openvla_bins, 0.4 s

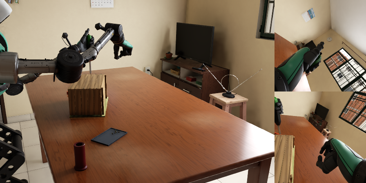R -91 -168 1442, -15 82 56, 54 -41 74, 0, tips 17 37 106, 18 58 108, 6 43 74, -10 40 66, -21 39 60. L -238 -318 1685, 96 -26 8, 20 43 -88, 0, tips 67 -95 79, 21 -37 82, 5 -28 71, -11 -29 70, -29 -44 76. Base. Camera 582, 0 -95 -30

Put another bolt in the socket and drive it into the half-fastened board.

128 128 128 128 128 128 0 128 128 128 128 128 128 128 128 128 128 128 128 128 128 128 126 130 129 128 128 128 0 128 128 128 128 128 128 128 128 128 128 128 128 128 128 128 128 128 128
